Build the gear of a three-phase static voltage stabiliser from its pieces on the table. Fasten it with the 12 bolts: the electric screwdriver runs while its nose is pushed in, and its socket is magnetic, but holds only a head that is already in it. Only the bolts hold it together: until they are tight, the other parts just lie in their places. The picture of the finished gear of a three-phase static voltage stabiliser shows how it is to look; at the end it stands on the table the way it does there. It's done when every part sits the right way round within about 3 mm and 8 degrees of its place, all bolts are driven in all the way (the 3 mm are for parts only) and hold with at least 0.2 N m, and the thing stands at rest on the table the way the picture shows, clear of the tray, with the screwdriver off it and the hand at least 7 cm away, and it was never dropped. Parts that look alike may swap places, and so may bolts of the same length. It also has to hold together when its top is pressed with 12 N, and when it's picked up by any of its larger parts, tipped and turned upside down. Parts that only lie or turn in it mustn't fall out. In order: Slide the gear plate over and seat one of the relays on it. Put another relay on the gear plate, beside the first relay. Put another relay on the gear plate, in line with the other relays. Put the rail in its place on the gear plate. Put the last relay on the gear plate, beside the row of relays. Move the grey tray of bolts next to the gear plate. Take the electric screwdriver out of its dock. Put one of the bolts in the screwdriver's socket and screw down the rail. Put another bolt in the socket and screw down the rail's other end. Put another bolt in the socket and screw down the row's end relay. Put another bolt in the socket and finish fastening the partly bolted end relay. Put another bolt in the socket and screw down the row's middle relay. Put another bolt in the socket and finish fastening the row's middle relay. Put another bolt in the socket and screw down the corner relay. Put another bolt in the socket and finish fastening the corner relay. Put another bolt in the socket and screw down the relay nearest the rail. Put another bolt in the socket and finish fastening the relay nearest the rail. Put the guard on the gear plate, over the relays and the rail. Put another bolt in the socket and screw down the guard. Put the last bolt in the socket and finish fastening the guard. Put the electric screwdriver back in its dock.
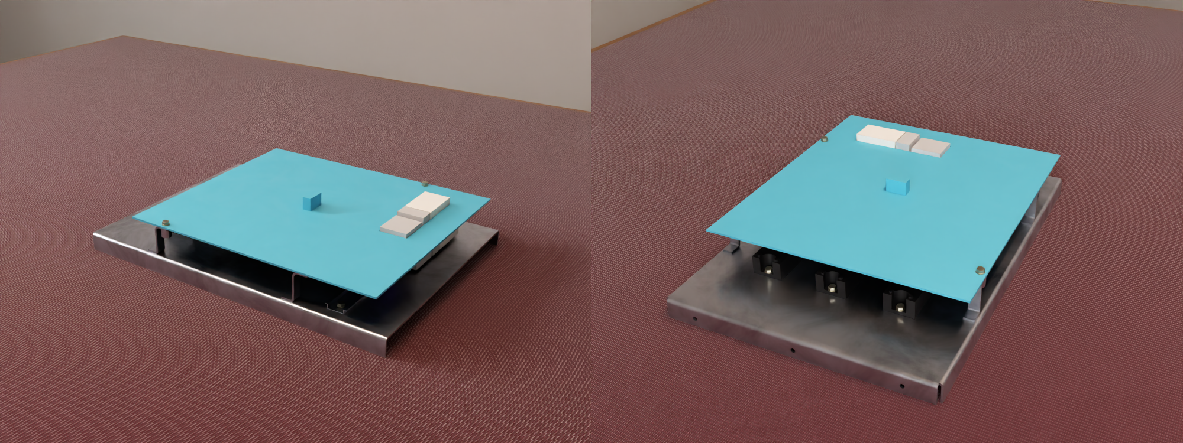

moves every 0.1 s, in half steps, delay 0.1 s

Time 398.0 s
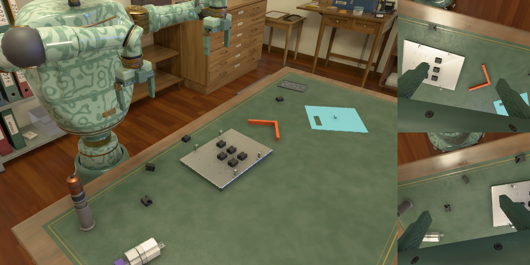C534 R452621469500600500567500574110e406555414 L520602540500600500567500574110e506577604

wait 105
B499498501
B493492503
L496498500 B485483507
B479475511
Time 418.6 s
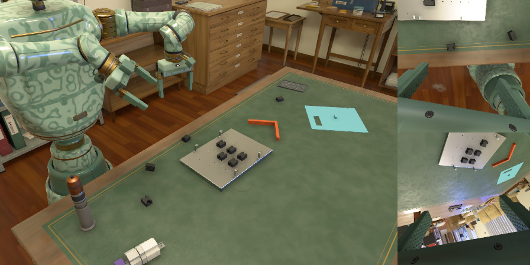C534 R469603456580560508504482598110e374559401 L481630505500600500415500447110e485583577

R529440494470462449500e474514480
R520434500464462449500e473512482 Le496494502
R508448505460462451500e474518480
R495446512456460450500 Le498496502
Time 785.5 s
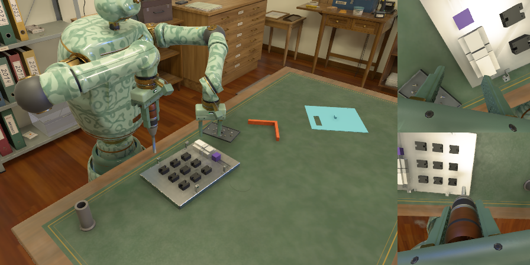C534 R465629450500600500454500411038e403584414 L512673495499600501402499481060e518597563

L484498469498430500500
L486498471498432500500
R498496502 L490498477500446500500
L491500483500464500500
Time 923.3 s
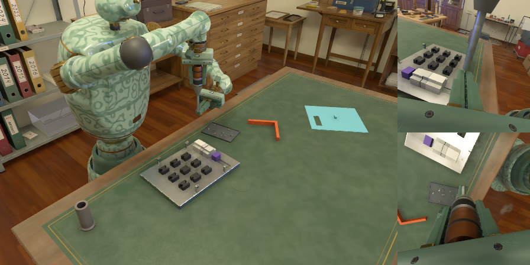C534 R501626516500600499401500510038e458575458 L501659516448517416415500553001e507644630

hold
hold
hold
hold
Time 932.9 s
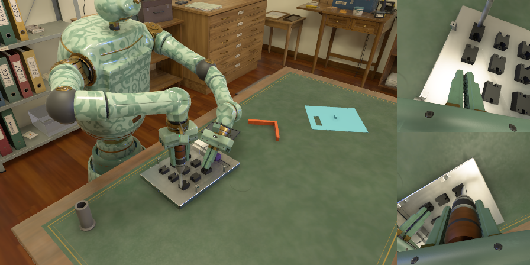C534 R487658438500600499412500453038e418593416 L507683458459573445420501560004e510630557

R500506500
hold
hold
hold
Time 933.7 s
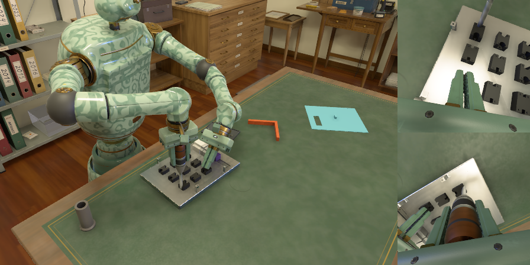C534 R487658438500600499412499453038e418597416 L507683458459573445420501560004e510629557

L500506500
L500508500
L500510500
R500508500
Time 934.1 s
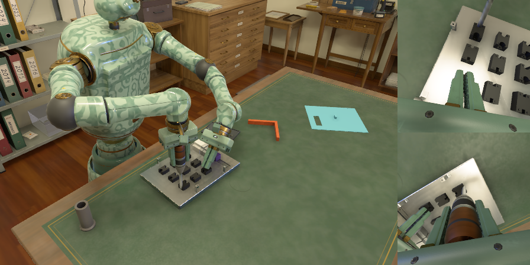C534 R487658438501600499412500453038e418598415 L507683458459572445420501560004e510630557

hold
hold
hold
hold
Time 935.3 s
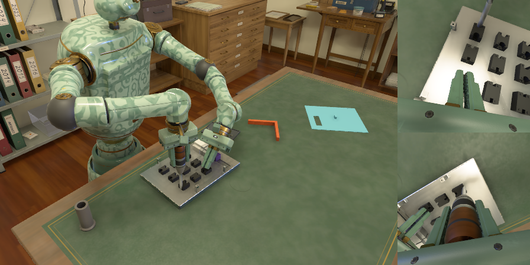C534 R487659438501600499412500453038e418598415 L507683458459572445420501560004e510630557

hold
hold
hold
hold
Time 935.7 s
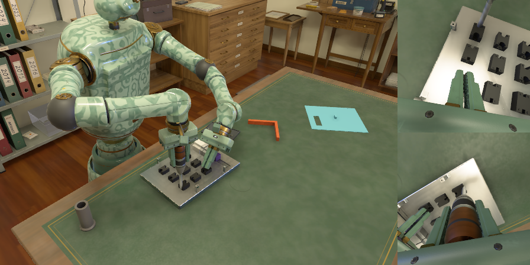C534 R487659438501600499412500453038e418598415 L507683458459572445420501560004e510630557

hold
Re496532496
hold
L500512500
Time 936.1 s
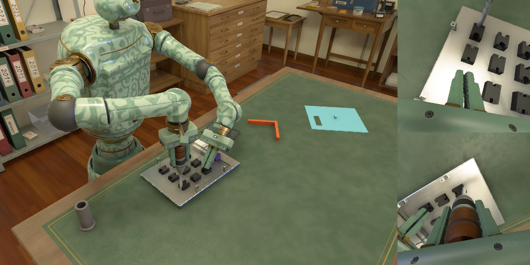C534 R487659438500600498412500453038e418601415 L507683458459572445420501560004e510630557

hold
R500506498
R500498498
R502488498
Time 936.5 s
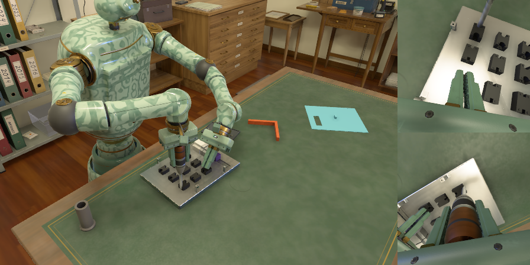C534 R487659438501600499412500453038e418601415 L507683458459572445420501560004e510630557

R500472498
R500452496
R502446498
R504450502 L500510500
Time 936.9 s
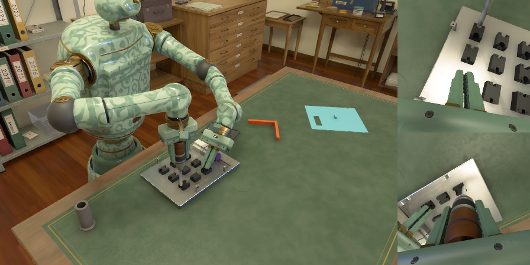C534 R487652437501600499412500453038e418597415 L507683458459572445420501560004e510630557

R502464502 L502500504
R500478498 L505486510
R498488500 L510464521502498498500
L513450537506496498504
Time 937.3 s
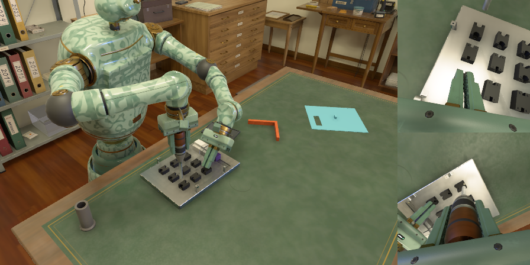C534 R487645437501600499412500453038e418594416 L508680460459573445420500560004e513628560

L513460561516490499500
L513478583526482498500
L512488599532476497500
L509496607534474497500
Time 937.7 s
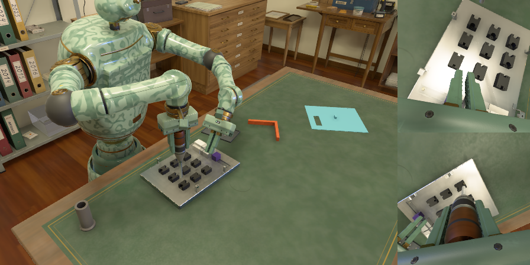C534 R487645437501600499412500453038e418594416 L511673474466581452414494551007e521619574

L509502607534472497500
L509508607535470495500
L509514607535470493500
L508516605533470491500
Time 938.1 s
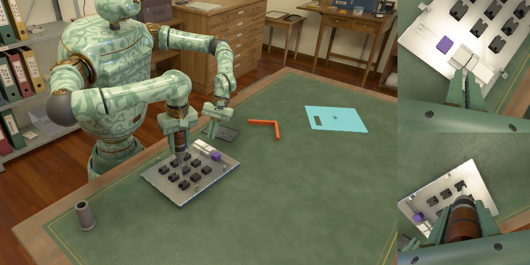C534 R487645437501600499412500453038e418594416 L514674498479592468405488528007e525610588

L506518605531470490500
L508518605531468488500
L510520601529468486500
L511526593527472488500
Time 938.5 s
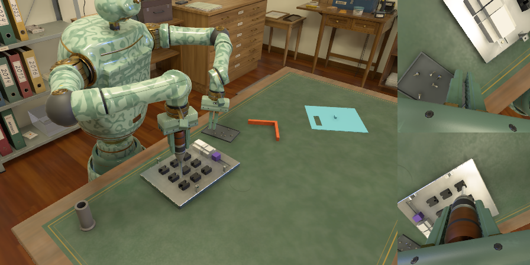C534 R487645437501600499412500453038e418594416 L516678521493599486400493502007e526604599

L508536571521480492500
L506538547513488493500
L502532522506494496500
L501522508
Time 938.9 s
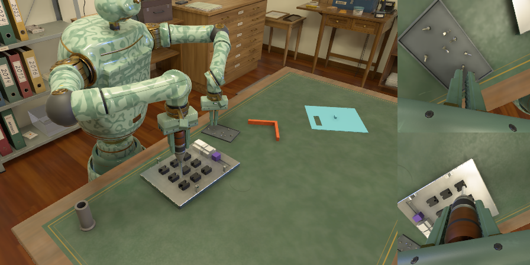C534 R487645437501600499412500453038e418594416 L518686534500600498401500488007e526606603

L500510502
hold
L498500500
hold
hold
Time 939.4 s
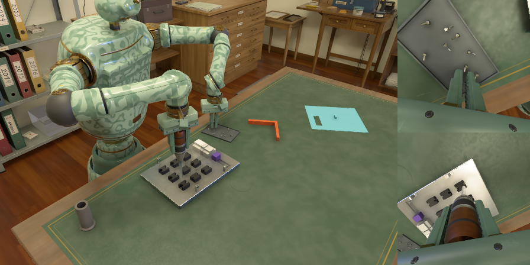C534 R487645437501600499412500453038e418594416 L518688534500600498401500488007e526607602

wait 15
L498502502502498500500
L498506502
L498508500
L498510500
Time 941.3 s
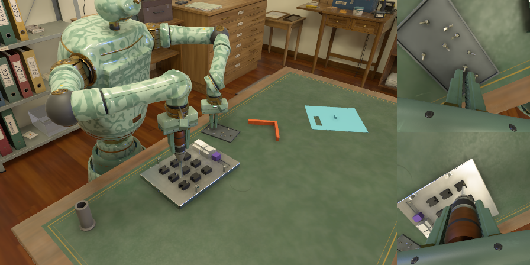C534 R487645437501600499412500453038e418594416 L518689534500600499401500487007e526608601

L500510500
L500508500
L500506500
L500506500
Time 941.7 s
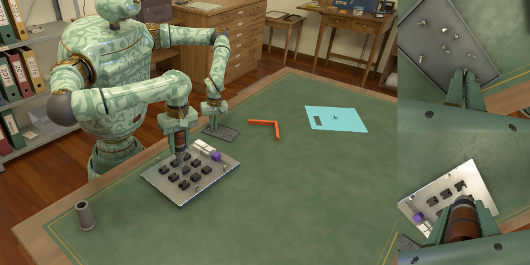C534 R487645437501600499412500453038e418594416 L518691534500600499401500487007e526609601

L500504502
L500498500
hold
hold
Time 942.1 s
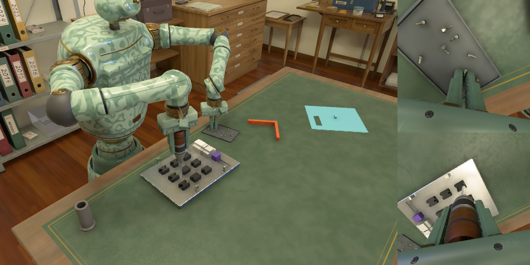C534 R487645437501600499412500453038e418595416 L518691534500600499401500487007e526609601

L498500502
hold
hold
L498498502500500500493
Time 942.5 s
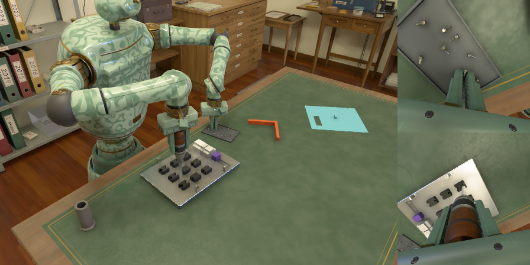C534 R487645437501600499412500453038e418594416 L518692534500600499401500487007e526609601

hold
L500500500
L500500500
hold
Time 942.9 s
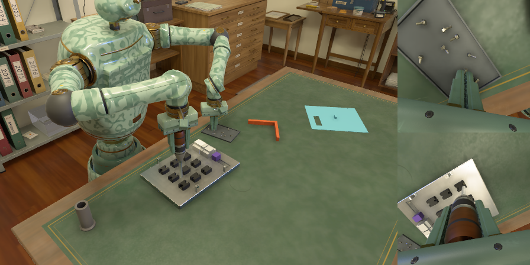C534 R487645437501600499412500453038e418594416 L518692534500600499401500487002e526609601

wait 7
R499494512500498500500 L500492500
R502490528500494500500 L500482500
R508482553500488500500 L500466502498500502500
R512478575500484500500 L498454500496502502500
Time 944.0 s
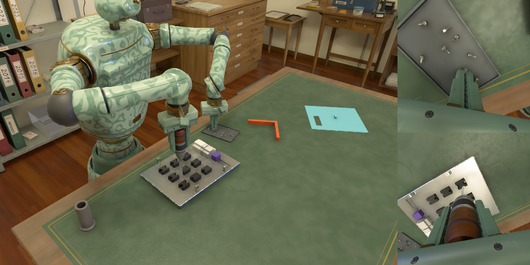C534 R488644441501600499413500450038e421593417 L518689534500600499401500487002e526607602

R515476587500482500500 L491454491483510507500
R515472591500480500500 L481462482469518516500
R512470595500478500500 L476470478456522521500
R512472599500478500500 L472474474448526524500
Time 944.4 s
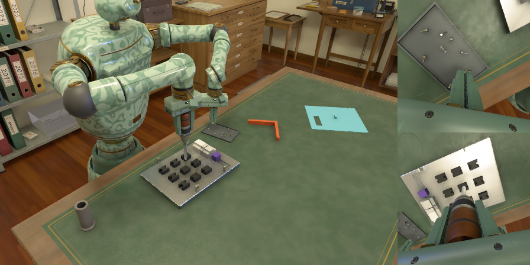C534 R491639461500600499422500438038e432590423 L516680531491598483401490497002e524607613

R512472597502480500500 L470474472444528522500
R515472593502480500500 L470472470440526519500
R515472593500478498500 L472472470438524517500
R516474596500478498500 L474474472437522515500
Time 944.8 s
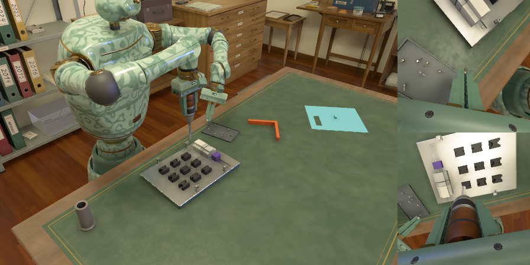C534 R495633482500600499433500426038e445586434 L509674525469580449405479524002e520617625

R516476596502480500500 L472476474435520513500
R514476595502480500500 L472478474435518511500
R513476591500480500500 L478480476437514509500
R513478583500480498500 L482484478441510507500
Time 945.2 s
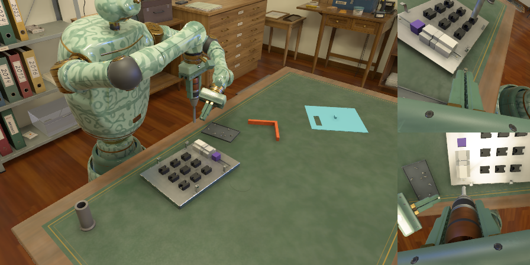C534 R499629503500600499446500416038e456582449 L504668519453545424412488547002e513632630

R511484563502484498500 L485490485453506506500
R507488541502490500500 L487494489469504506500
R503490518 L491496493484502503500
L496498498
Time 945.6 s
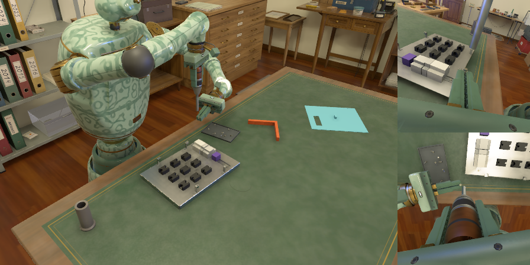C534 R501626516500600500455500411038e459580457 L501666516448519416415499552002e508642630

R500496500500500498500
hold
hold
hold
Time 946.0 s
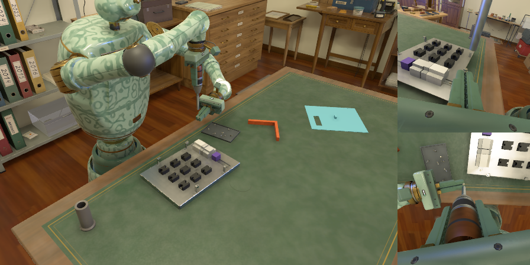C534 R501626516501600500455500411038e459580457 L501666516448518416415500552002e508642630

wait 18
L498492500494502504500
L498480500485502509500
L496472498477500514500
L496470498475500516500
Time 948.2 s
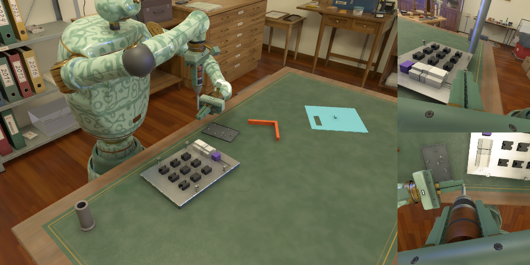C534 R501626516501600500455500411038e459580457 L501663516447509416415500553002e506646629

L496474498479500512500
L498480498485500509500
L498486498492500505500
L498490500
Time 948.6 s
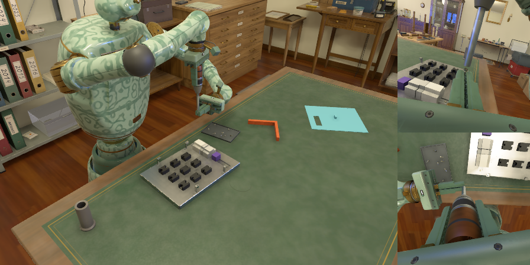C534 R501626516501600500455500411038e459580457 L501659515447493416415500553002e504650628

L498492500
L498496498
L496498498
L496498498502500498500
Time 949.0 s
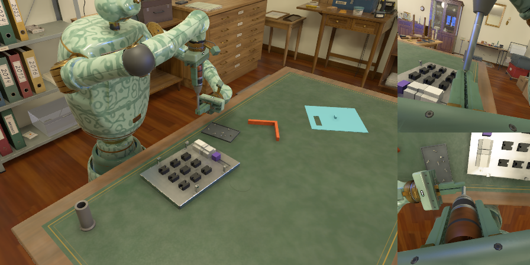C534 R501625516501600500455500411038e459579457 L501658515447493416415500553002e504650628

R498498502 L498498502511500493500
L500498504519500487500e521460512
L500498504525500484500
L500498504527500484500
